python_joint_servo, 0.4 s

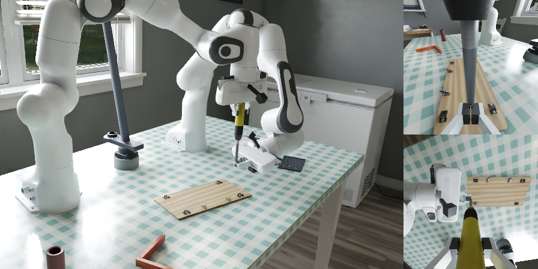R joints 32 12 20 110 -5 59 71, 439 109 295, 0 1 -100, -29 -96 -1, 29. L joints -16 33 25 131 61 71 23, 443 122 98, -41 -87 -26, -91 42 0, 2. Camera 1085 -1031 635, -55 78 -31, 81 59 5
right.servo_j([0.558, 0.206, 0.352, 1.914, -0.079, 1.030, 1.239])
right.gripper.move(0.029)
left.servo_j([-0.280, 0.570, 0.431, 2.290, 1.061, 1.234, 0.407])
left.gripper.move(0.002)

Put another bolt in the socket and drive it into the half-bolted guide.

right.servo_j([0.567, 0.206, 0.342, 1.914, -0.078, 1.030, 1.343])
right.gripper.move(0.000)
left.servo_j([-0.280, 0.569, 0.432, 2.290, 1.061, 1.236, 0.407])
left.gripper.move(0.000)
